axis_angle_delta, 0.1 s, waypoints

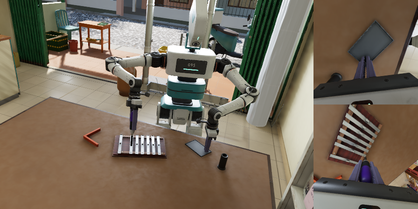R 522 -339 925, 39 2 -92, 84 41 37, 30. L 473 127 776, 0 0 -100, -100 1 0, 6. Base. Camera 1704 -251 1703, -89 3 -46, -2 100 9

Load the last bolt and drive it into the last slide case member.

right position: -0.1 0.0 0.0; gripper: 2.1
left position: 0.0 -1.0 0.2; rotation: -0.67 -0.74 0.03 0.1; gripper: 0.6
base: 0.0 0.0 0.0
